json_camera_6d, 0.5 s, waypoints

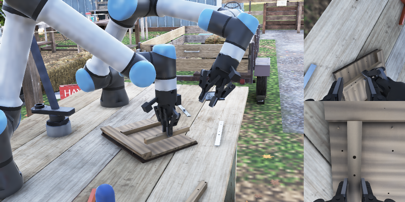R 55 99 1197, 5 95 29, -56 -22 80, 18. L 191 -10 1131, -44 89 10, -85 -38 -37, 36. Camera 524, -5 -95 -30
{"right": {"position": [0.055, 0.099, 1.197], "rotation": [-0.829, 0.201, -0.522, -0.557, -0.219, 0.801], "gripper": 0.018}, "left": {"position": [0.191, -0.010, 1.131], "rotation": [0.290, 0.245, -0.925, -0.850, -0.378, -0.366], "gripper": 0.036}}

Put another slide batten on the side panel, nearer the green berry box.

{"right": {"position": [0.060, 0.106, 1.190], "rotation": [-0.828, 0.201, -0.523, -0.558, -0.217, 0.801], "gripper": 0.000}, "left": {"position": [0.191, -0.011, 1.131], "rotation": [0.290, 0.247, -0.925, -0.850, -0.379, -0.367], "gripper": 0.036}}
